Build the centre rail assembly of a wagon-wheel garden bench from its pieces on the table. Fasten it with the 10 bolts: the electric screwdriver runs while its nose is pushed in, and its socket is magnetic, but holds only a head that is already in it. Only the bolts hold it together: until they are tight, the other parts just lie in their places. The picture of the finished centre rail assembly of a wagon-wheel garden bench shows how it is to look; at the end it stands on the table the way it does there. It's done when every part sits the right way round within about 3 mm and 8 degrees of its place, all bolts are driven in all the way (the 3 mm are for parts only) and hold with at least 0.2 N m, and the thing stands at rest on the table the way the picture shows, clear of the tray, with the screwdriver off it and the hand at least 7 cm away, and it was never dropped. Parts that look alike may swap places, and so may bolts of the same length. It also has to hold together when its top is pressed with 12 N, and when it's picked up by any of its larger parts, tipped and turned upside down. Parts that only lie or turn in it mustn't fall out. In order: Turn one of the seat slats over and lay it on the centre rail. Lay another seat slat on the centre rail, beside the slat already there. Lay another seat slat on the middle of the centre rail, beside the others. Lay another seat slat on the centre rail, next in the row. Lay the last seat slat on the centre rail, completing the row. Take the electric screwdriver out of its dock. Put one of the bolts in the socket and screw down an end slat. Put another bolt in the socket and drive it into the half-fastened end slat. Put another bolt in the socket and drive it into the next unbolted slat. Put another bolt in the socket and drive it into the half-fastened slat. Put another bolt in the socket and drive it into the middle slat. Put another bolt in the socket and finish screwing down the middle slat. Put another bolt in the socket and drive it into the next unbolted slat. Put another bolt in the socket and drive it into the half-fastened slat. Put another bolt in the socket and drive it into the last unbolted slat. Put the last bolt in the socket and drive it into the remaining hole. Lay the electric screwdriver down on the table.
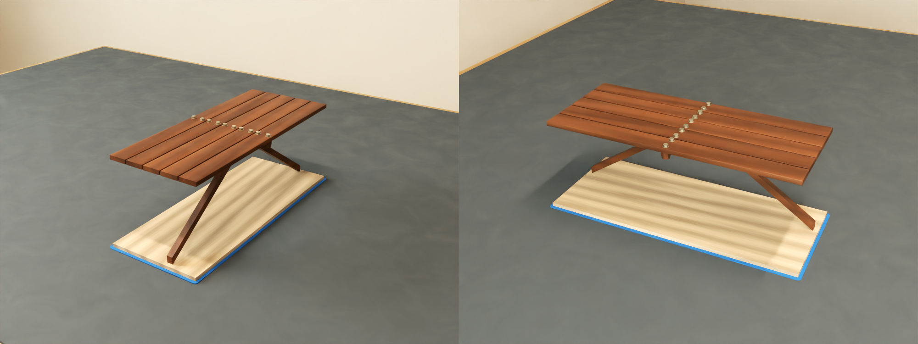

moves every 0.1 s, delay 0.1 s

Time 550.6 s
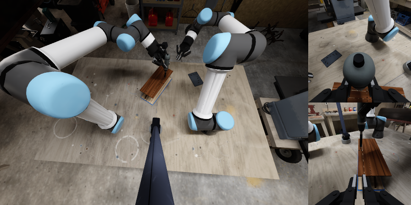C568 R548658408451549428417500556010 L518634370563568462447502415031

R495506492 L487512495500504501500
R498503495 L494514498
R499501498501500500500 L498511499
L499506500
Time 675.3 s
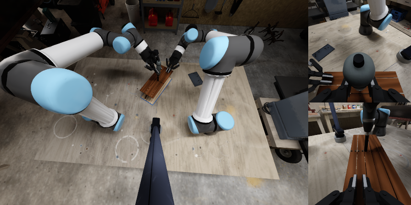C568 R530675393451549428417500556010 L508646371561568459444500417031

L500503499
hold
hold
hold
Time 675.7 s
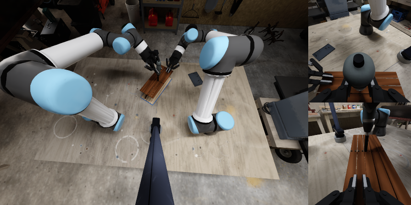C568 R530675393451549428417500556010 L508646371561568460444501417031

L500504500
hold
hold
hold
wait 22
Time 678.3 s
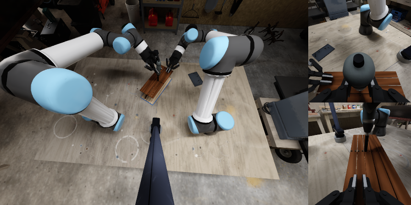C568 R530675393451549428417500556010 L508646371561568459444501417031

hold
hold
hold
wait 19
L500501500
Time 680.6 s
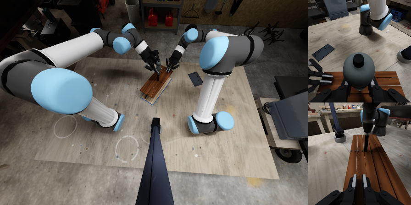C568 R530675393451549428417500556010 L508646371561568459444501417031

L500499499
L500498499
L500497499
L500495500
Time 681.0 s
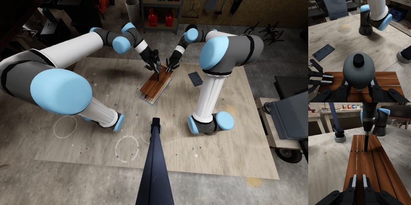C568 R530675393451549428417500556010 L508645371561568459444501417031

L500491500
L499490500
L499491500
R501499502 L500494501
